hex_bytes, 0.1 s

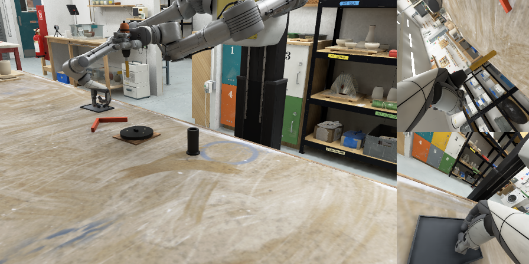R -476 449 1543, 1 100 0, 94 -1 34, 0, tips 18 39 122, 19 63 124, 7 47 80, -11 43 71. L -271 107 1097, -34 5 -94, 94 -5 -35, 0, tips 22 -64 115, 22 -41 73, 6 -40 72, -10 -37 66. Base. Camera 457, 0 35 94, 100 -1 0

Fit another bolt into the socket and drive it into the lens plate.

7FF80380D800800800FFF800800800800800800800800800800800800800800800800800800FFF800800800800800800800800800800800800800800800
